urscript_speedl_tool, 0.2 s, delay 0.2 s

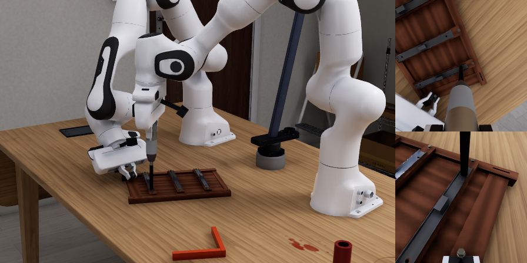R -198 742 1843, 49 64 -60, -77 0 -63, 2. L -125 566 1750, 1 100 0, -19 0 -98, 32. Camera 774, 0 31 95, 100 -2 0

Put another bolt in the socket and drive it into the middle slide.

speedl(in_tool([-0.003, 0.000, 0.002, 0.00, 0.00, 0.00]), a=5) # right
rq_move(255) # right
speedl(in_tool([-0.003, -0.003, -0.003, 0.00, 0.00, 0.00]), a=5) # left
rq_move(255) # left
